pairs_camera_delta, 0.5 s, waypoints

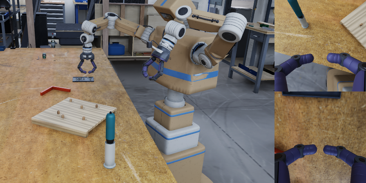R -330 -118 1937, -5 94 35, 98 -2 19, 11, tips 0 -14 130, 0 13 130. L 41 -53 1233, -50 87 4, -51 -33 80, 23, tips 0 20 130, 0 -19 131. Base. Camera 1440, 5 -93 -35

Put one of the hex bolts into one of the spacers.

R: position x=+0 y=+0 z=+1 grip=+1 thumb thumb_x=+0 thumb_y=+0 thumb_z=-1 index index_x=+0 index_y=+0 index_z=+0 | L: position x=+0 y=+0 z=+1 rotation rx=-0.1 ry=+0.0 rz=+0.0 grip=-1 thumb thumb_x=+0 thumb_y=+0 thumb_z=+0 index index_x=+0 index_y=+0 index_z=+0 | base forward=-26 left=-109 turn_left=+2.3
